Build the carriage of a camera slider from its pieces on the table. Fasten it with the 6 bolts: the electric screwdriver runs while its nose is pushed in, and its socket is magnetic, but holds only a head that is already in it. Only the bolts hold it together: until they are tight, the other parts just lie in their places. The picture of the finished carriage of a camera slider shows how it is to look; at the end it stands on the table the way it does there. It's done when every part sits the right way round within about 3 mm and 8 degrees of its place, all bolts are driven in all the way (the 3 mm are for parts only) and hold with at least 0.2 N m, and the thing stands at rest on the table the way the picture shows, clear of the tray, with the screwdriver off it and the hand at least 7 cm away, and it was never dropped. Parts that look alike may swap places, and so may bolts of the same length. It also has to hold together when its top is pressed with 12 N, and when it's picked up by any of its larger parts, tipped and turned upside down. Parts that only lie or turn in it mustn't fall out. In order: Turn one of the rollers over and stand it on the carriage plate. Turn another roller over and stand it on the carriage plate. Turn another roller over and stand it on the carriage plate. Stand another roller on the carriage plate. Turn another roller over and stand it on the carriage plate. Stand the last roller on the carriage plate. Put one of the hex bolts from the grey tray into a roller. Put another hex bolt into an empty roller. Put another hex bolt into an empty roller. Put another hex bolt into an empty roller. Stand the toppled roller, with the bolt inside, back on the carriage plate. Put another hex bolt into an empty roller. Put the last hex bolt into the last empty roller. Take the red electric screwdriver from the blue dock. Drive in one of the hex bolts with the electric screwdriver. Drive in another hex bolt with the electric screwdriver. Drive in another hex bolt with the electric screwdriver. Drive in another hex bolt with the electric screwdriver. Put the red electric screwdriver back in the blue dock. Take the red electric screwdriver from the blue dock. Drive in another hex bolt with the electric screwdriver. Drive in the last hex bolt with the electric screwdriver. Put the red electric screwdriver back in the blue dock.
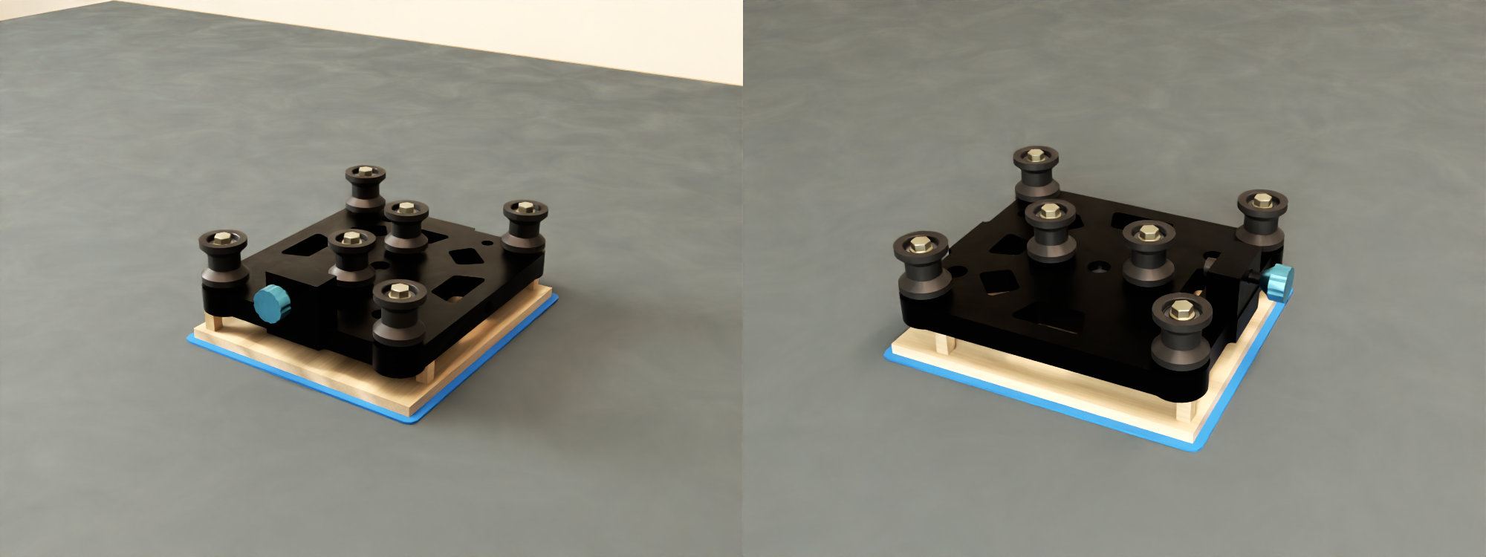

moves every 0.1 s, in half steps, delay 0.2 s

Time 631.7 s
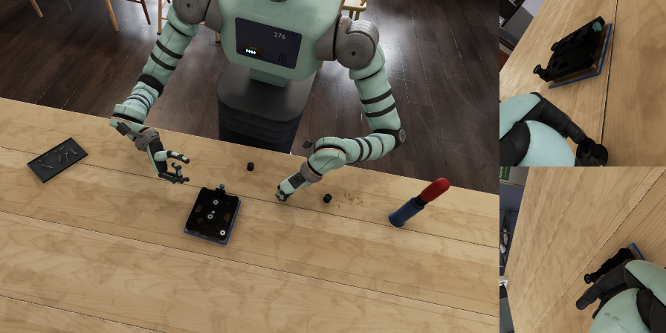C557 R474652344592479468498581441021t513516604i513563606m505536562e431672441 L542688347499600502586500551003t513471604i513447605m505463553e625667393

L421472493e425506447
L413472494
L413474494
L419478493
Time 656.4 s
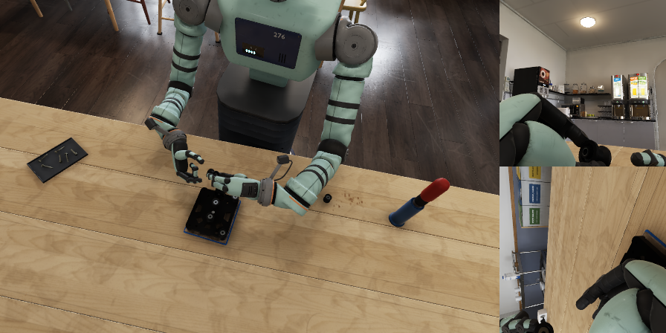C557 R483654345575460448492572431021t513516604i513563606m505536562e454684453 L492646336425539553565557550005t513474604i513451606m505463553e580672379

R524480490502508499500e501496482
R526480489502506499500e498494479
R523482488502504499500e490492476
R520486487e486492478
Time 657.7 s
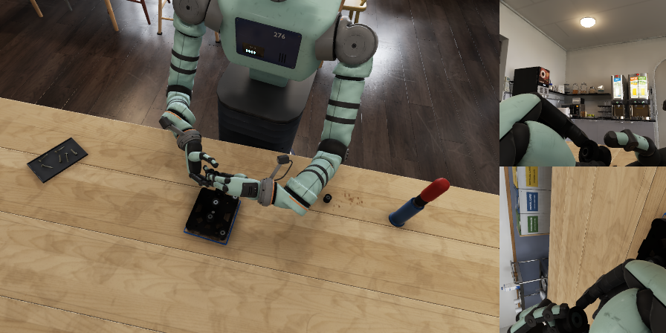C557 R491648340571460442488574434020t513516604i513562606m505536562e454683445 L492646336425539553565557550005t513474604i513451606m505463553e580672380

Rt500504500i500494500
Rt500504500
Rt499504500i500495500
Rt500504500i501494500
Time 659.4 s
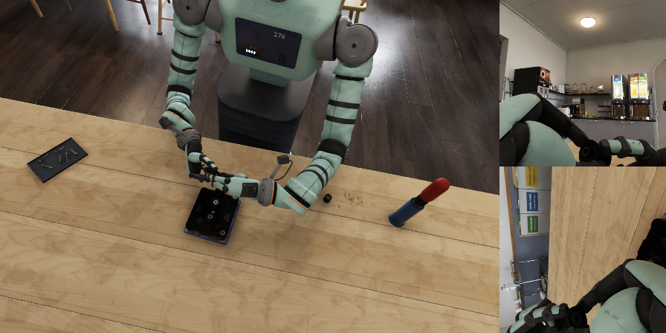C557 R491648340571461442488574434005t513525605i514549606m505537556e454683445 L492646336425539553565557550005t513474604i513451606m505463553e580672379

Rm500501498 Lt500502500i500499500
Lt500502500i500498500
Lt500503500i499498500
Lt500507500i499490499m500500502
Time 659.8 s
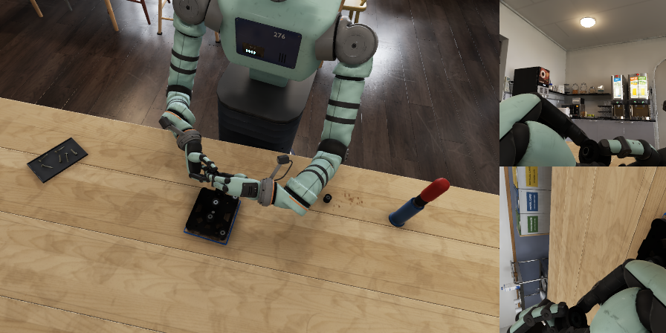C557 R491648340571460442488574434005t513525605i514549606m505537553e454683445 L492646336425539553565557550008t513476604i513449606m505463553e580672379

Lt500508500i500489499m500502504
Lt500505500i500492500m500501506
Rt501509498 Lm500500505
Lm500499505
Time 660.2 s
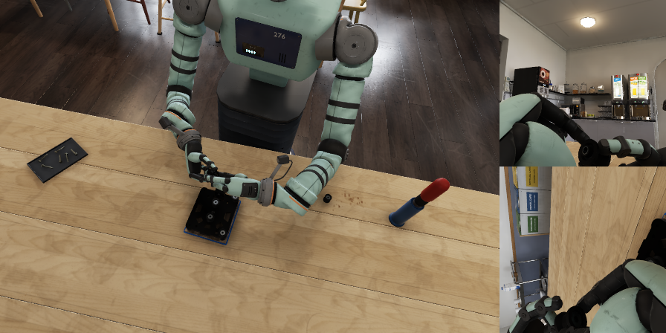C557 R491648340571460442488574434005t513526605i514549606m505538552e454683445 L492646336425539553565557550019t513483604i513439605m505464556e580672380

hold
Rt502508498
hold
hold
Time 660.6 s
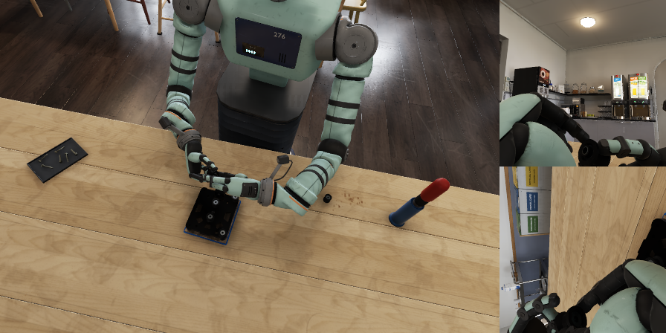C557 R491648340571460442488574434005t513526605i514549606m505538552e454683445 L492646336425539553565557550021t513484604i512437606m505463562e580672380

hold
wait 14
Rt500509497
hold
Rt500508498
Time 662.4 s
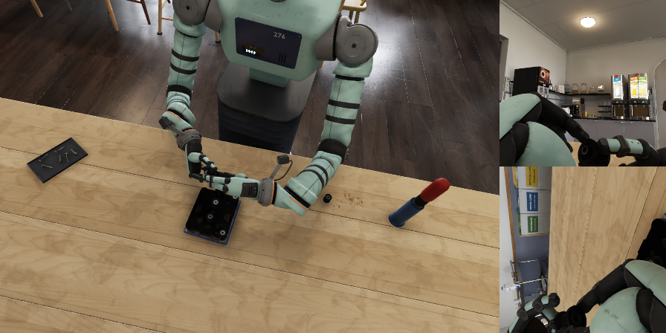C557 R491648340571460442488574434005t514526605i514549606m505538552e454683445 L492646336425539553565557550021t513484604i513437606m505463562e580672380

hold
hold
hold
hold
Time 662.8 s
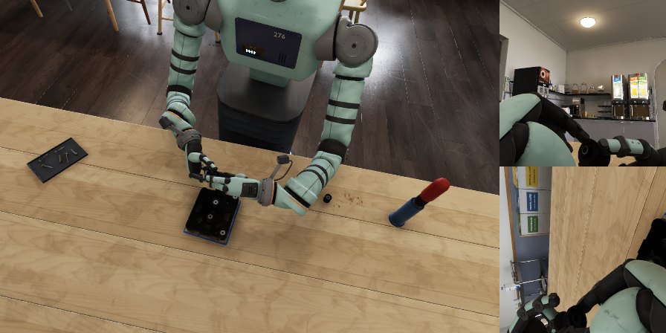C557 R491648340571460442488574434005t514526604i514549606m505538552e454683445 L492646336425539553565557550021t513484604i513437606m505463562e580672380

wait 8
R497498503 L503496501
R492502508 L509492496
R487506514t501508497 L518488490e501496493
R482508519499498503500i500492497 L527486486499500498500
R479512518497492508500t501508498 L538486486498498496500
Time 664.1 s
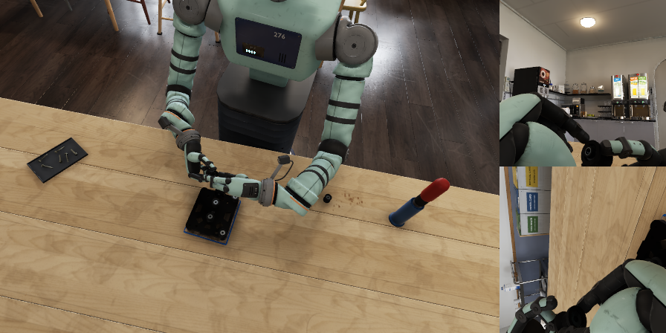C557 R491648340571460442488574434005t514526605i514549606m505538552e453683446 L493645336425539553565557550021t513484604i513437606m505463562e580672379

R482512514495486513500 L551494491496496491500
R487512510495482519500 L561506500495494483500
R492510506494480522500 L569516508492490477500
R495510504491478525500 L575522512490490472500
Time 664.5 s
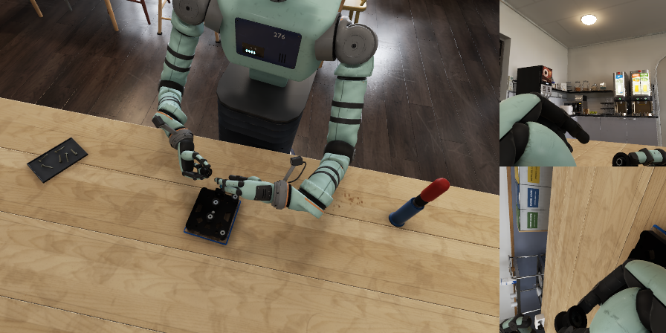C557 R487652343577463447488572432005t514526604i513549605m505538552e445681449 L501644333425543551566556550021t513484604i513437606m505463562e586671377

R497508503492476527500 L580526514489490470500e575494513
R494510502493476529500 L581526516487490469500
R494510502493478529500 L581526516487492469500
R497508503493478529500 L582526515488494468500
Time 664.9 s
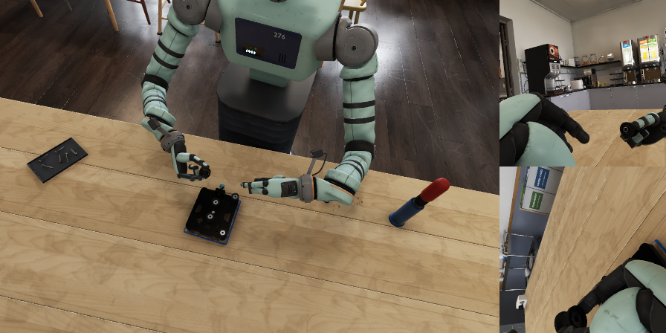C557 R485655345590476462486566426005t514526604i513549605m505538552e432674447 L518650334432560542572545553021t513484604i513437606m505463562e602670380

R499508503491478530500 L582528515486494467500e567478524
R499508503491480530500 L581528516486494467500
R497508503494480531500t500508498 L579528516486496467500
R497508503494480533500 L579530516486498467500
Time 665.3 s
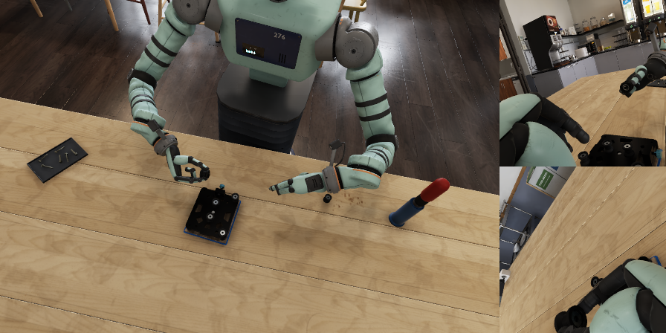C557 R485658345598496479485558420005t514526604i513549605m505538552e425667442 L536657337447579530578533553021t513484604i513437606m505463562e619666385

R497508503494482531500 L576532515484498468500e548480532
R499508503492484532500 L576530515483498466500
R500508504493484534500 L577530517483500466500
R500508504493484534500 L575530518484502468500e536484539
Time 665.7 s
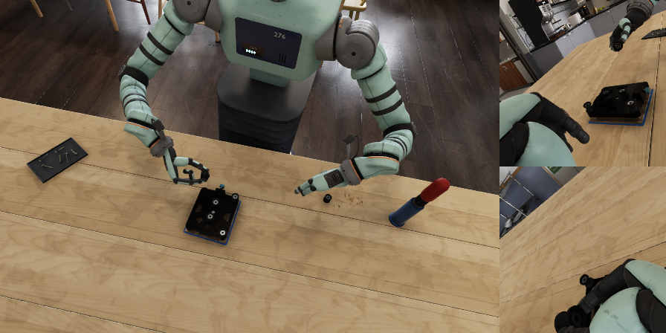C557 R484661346598518493485550415005t514526604i513549605m505538552e421661437 L553664340467592519583519553021t513484604i513437606m505463562e632661393

R500508504493486534500 L568526517486502471500
R500508504493486534500 L557520512487502475500
R500508504493486534500 L541514509491500480500
R500508504494488533500 L524508505494500487500
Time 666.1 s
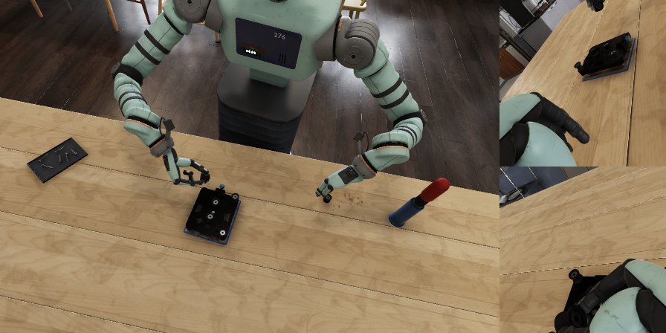C557 R484665347591542502483541410005t514526604i513549605m505538552e418656433 L570671343489599507586506551021t513484604i513437606m505463562e640658402

R500508504493488534500 L512502503
R502508504493488535500
R502508506493490535500
R501508506493490535500
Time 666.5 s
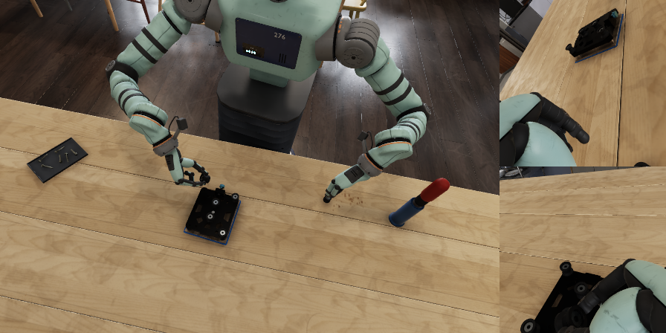C557 R483668347577564508483532407005t514526604i513549605m505538552e417651429 L577674344499600502586500551021t513484604i513437606m505463562e643656406

R501510506493492535500
R501510506493492534500
R501510506493492534500
R503508507493494535500t500508498
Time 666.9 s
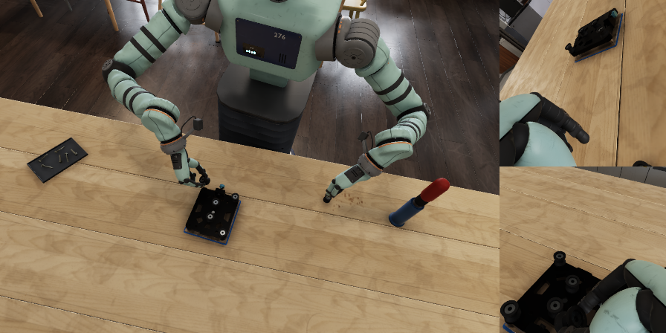C557 R483671348556582509482522404005t514526604i513549605m505538552e417647424 L577674344499600502586500551021t513484604i513437606m505463562e643656406

R503510507493496535500
R502510506492496536500
R502510506493496535500
R503512507494496533500
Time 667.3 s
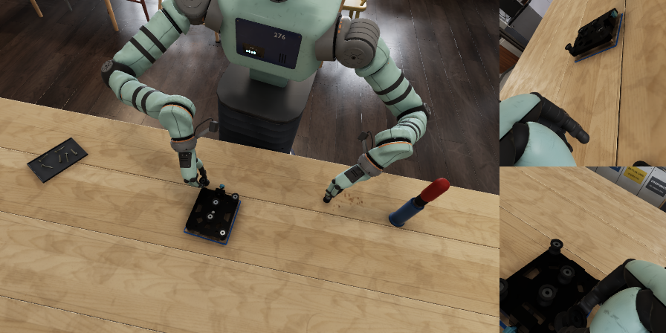C557 R482674349532595507482513402005t513526604i513549605m505538552e419645419 L577674344499600502586500551021t513484604i513437606m505463562e643656406

R503514507493498529500
R502518506495500524500
R502518504497500514500
R499516503499500507500
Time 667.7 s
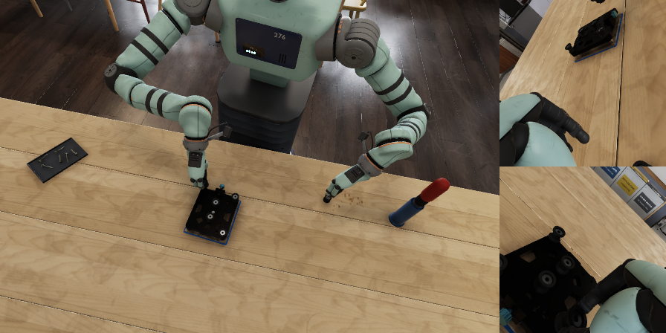C557 R482677350507600502483503402005t513526604i513549605m505538552e422644415 L577674344499600502586500551021t513484604i513437606m505463562e643656406

R499512503
R499506503
R499502503
hold
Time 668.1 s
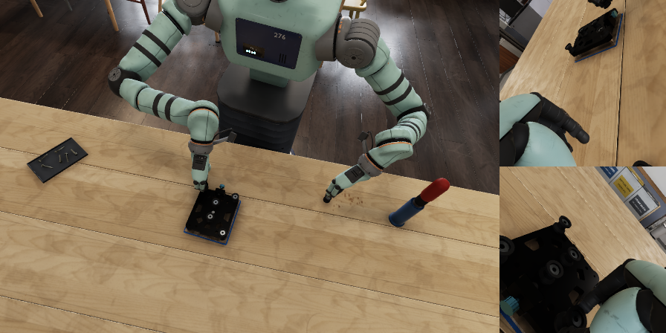C557 R482681350500600501483501402005t513526604i513549605m505538552e424646414 L577674344499600502586500551021t513484604i513437606m505463562e643656406

hold
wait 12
R499498503t500508498
R499502503
R497506503
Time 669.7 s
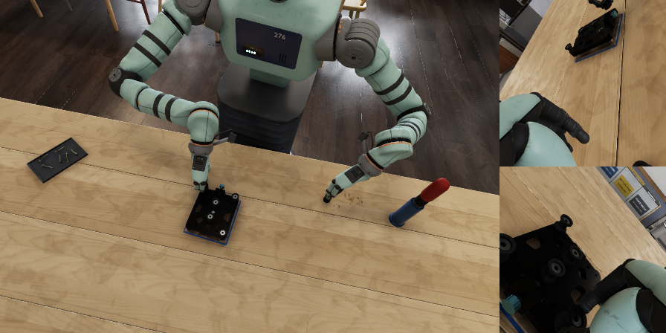C557 R482682350500600501483501402005t513526604i513549605m505538552e424646414 L577674344499600502586500551021t513484604i513437606m505463562e643656406

R496510502
R496510502
R497510503
R499506503
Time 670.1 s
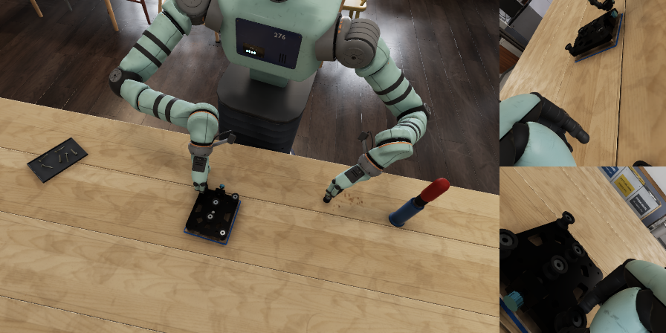C557 R482684350500600501483501402004t513526604i513549605m505538552e424647415 L577674344499600502586500551021t513484604i513437606m505463562e643656406

hold
hold
hold
hold
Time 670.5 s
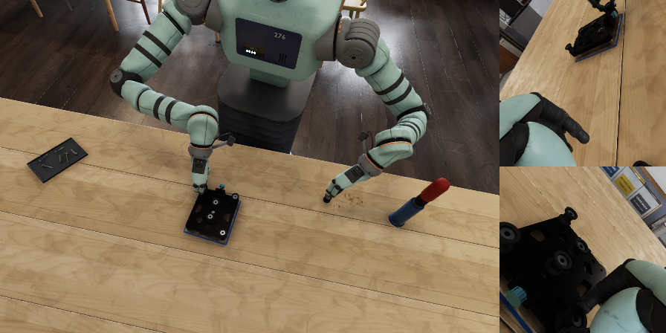C557 R482686350500600501483501402004t513526604i513549605m505538552e424648416 L577674344499600502586500551021t513484604i513437606m505463562e643656406

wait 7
Ri501493498
Rt500504499i500497499
Rt500499500i500500499
Ri500501500
Rt500498500i500501500
R499498503t500498500i500502500
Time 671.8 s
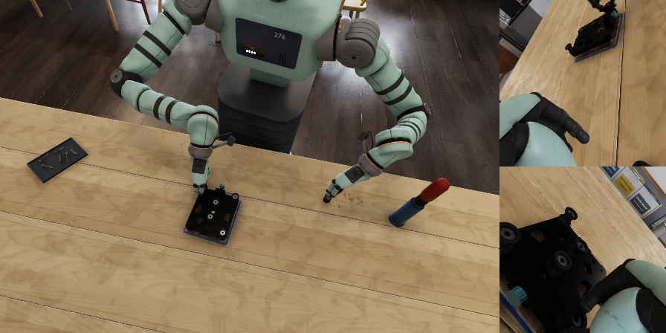C557 R482686350500600501483501402006t513525604i513550605m505538552e424648416 L577674344499600502586500551021t513484604i513437606m505463562e643656406

Rt500497500i499503500
Rt500493500i499510500m500500502
Rt500496500i500508500m500499506
Ri500505500m500499504
